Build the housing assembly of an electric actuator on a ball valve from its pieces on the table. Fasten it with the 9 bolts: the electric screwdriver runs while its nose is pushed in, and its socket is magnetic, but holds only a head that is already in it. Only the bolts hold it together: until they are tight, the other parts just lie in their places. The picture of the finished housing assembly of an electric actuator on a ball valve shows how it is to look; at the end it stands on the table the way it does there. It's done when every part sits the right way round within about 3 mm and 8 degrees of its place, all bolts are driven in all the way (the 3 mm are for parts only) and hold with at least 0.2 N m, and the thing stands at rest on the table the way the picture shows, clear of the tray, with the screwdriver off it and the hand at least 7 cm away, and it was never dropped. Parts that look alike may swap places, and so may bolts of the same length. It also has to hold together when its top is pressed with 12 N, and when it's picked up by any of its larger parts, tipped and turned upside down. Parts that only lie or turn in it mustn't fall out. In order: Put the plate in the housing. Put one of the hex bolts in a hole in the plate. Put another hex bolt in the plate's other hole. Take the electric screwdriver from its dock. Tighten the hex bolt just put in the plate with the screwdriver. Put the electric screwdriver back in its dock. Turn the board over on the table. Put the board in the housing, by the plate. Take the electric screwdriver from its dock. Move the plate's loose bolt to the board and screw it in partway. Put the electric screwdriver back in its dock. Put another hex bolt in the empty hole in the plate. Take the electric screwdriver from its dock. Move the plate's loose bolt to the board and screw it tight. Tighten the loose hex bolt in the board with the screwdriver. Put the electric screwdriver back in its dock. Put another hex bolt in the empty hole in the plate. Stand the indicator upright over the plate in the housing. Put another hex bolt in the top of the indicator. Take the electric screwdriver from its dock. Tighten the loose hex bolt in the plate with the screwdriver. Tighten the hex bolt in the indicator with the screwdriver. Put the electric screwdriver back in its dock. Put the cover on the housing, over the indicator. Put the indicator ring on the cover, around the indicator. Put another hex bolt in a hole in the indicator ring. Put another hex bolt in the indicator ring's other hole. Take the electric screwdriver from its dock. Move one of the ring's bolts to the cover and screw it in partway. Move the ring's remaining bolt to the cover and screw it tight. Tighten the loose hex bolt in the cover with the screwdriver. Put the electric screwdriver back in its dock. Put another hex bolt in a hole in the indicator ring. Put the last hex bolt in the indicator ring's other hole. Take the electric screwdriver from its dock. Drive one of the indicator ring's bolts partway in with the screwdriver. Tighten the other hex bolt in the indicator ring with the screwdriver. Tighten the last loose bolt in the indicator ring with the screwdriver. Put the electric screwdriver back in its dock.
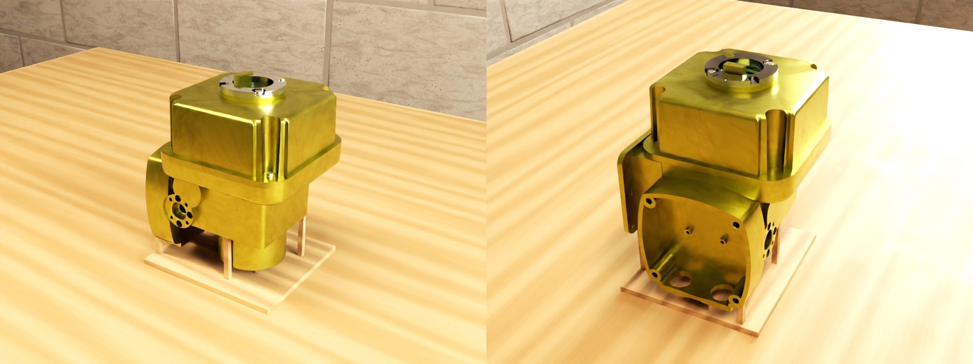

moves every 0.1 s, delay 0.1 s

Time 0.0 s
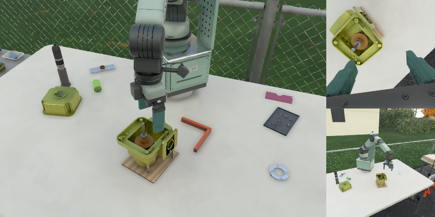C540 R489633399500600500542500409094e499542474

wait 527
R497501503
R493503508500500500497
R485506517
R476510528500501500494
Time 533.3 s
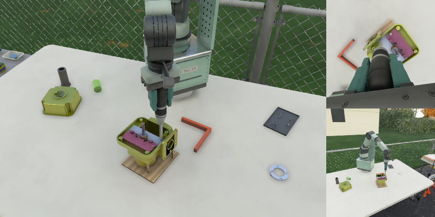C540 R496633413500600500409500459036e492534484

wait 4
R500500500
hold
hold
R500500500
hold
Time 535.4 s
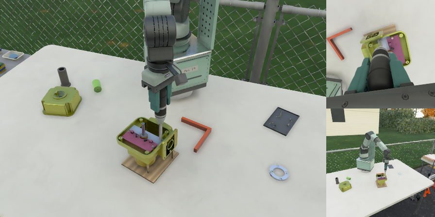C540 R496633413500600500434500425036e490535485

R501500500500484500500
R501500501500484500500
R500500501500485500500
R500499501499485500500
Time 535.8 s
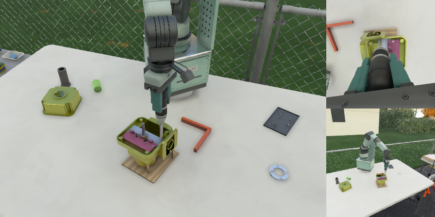C540 R497633414500600500453500412036e488535484

R499499501499484500500
R499499500500484500500
R499500500500484500500
R501500499500485500500
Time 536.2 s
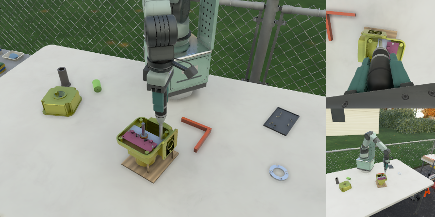C540 R496633414500600500474500403036e486535485

R500500499500485500500
R500499500500485500500
R500499500500489500500
hold
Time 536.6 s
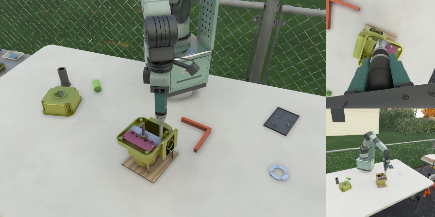C540 R496633414500600500496500400036e485536485

hold
hold
hold
Re530492500
R500499501500499500500
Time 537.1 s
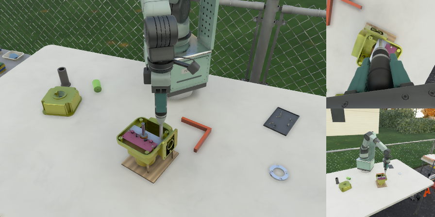C540 R497633414500600500501500400036e485536485

R501499501499494500500
R500501502500490500500
R501500501500487500500
R500499501500487500500
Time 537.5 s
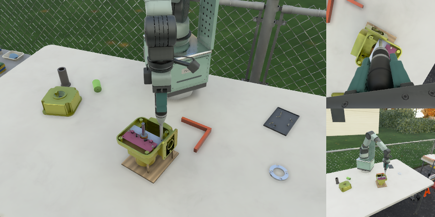C540 R497633414500600500508500400036e492534485

R499499501500487500500
R499499500500486500500
R498500499500486500500
R498500499500487500500
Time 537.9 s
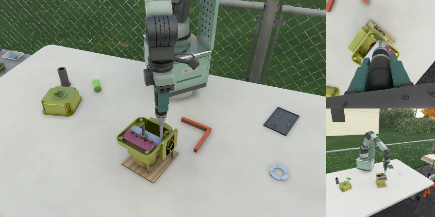C540 R497634414499600500527500404036e490534485

R500500499500487500500
R500500499500488500500
R500500499500487500500
R501501499500487500500
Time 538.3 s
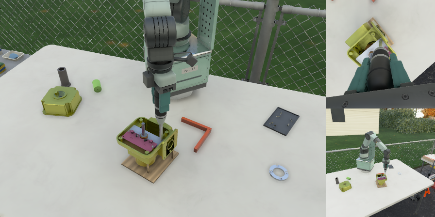C540 R496634414500600500545500411036e488535485

R502500499500487500500
R502500500500487500500
R502500501499487500500
R501500501499487499500
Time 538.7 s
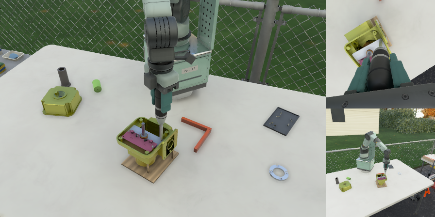C540 R497634414499600501561501421036e487536484

R500500501500487499500
R500500501500487499500
R500500502500487499500
R499499502500487499500
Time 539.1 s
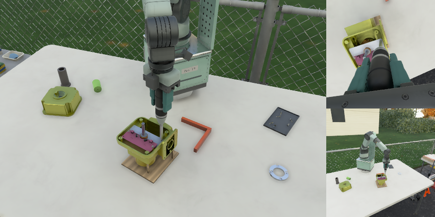C540 R497634414499600499575500434036e486536485

R500499500501487500500
R500500499501487500500
R500500499501487500500
R499500500500488500500
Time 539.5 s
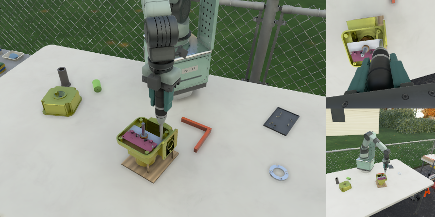C540 R497634414500600500586500449036e485536485

R500500500500492500500
hold
R500500500
hold
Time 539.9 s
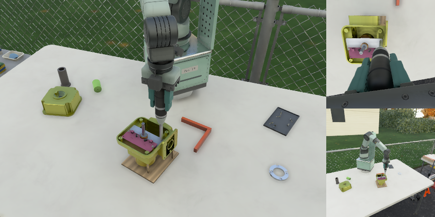C540 R496634414500600500592500460036e483536485

Re518495499
hold
hold
hold
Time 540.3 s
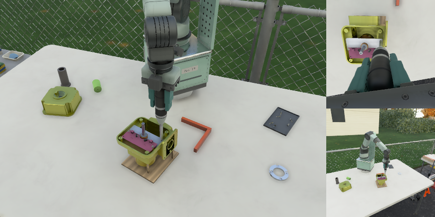C540 R496634414500600500592500460036e488535485

hold
R500499500
R500498501
R500497501
R500496500
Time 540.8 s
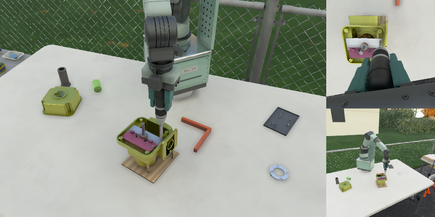C540 R496634414500600500592500460036e488535485

R500496500
hold
hold
hold
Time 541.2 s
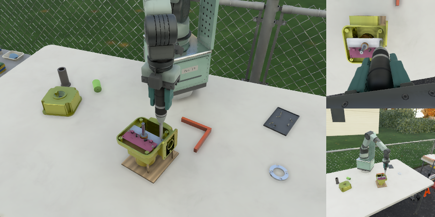C540 R496633414500600499592500460036e488535486

hold
R500498500501500500500
hold
hold
hold
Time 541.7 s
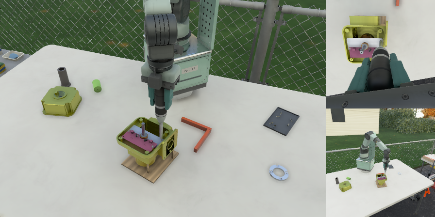C540 R496633414500600500592500460036e488535485

hold
hold
hold
hold
hold
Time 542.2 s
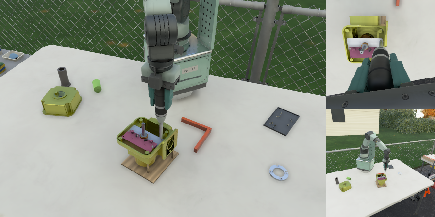C540 R496633414500600500592500460036e488535485

hold
hold
hold
hold
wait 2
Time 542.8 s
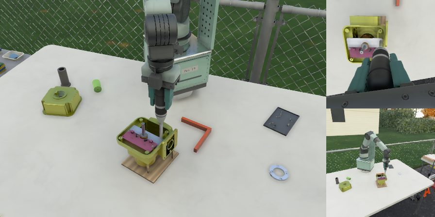C540 R496633414500600500592500460036e488535485

hold
hold
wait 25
R500495501500501500500
R500488501500502500500
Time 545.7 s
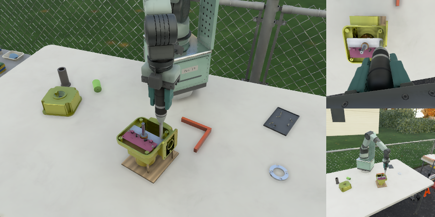C540 R496633414500600500592500460036e488535485

R498484501500507500500
R496482500500514500500
R495483500500518500500
R494483500500519500500
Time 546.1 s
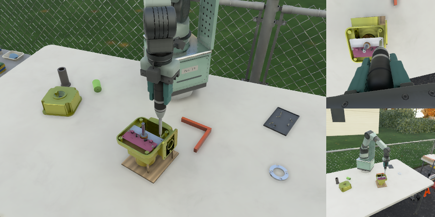C540 R496627415500600500587500451036e489533488

R494483500500520500500
R494483500500520500500
R494482500500520500500
R494482500500520500500
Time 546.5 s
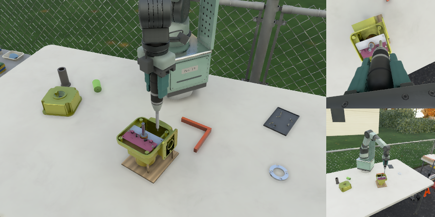C540 R493621415500600500570500428036e491531490

R493484500500519500500
R493485500499519500500
R492487501500519500500
R490488500500520500500
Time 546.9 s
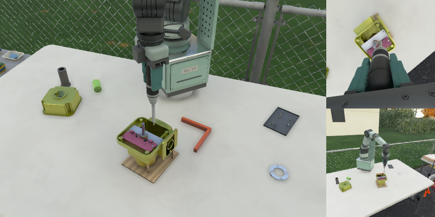C540 R490614415500600500547500412036e492529492

R488491500500520500500
R488494500500519501500
R486496501500520501500
R485497501500520500500
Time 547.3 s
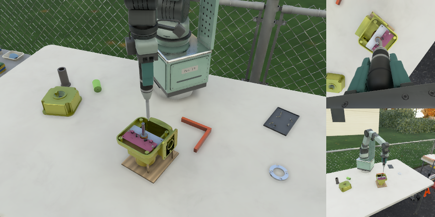C540 R486610415500600500520500402036e493529493

R484497501500519500500
R483498502500519500500
R484500502500519500500
R484501502500519500500
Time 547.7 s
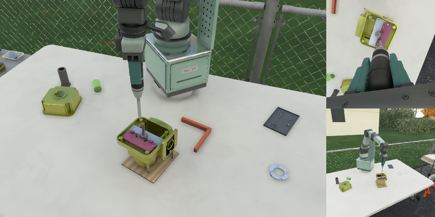C540 R480610416500600500491500400036e492529493

R485503501500520500500
R486504502500520500500
R488506502500520500500
R489508502500519500500
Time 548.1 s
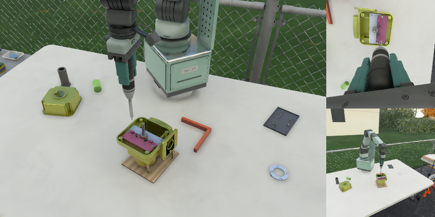C540 R473611416500600500463500407036e491529492

R491510501500519501500
R492512501500520501500
R494513501500520500500
R495514501500519500500
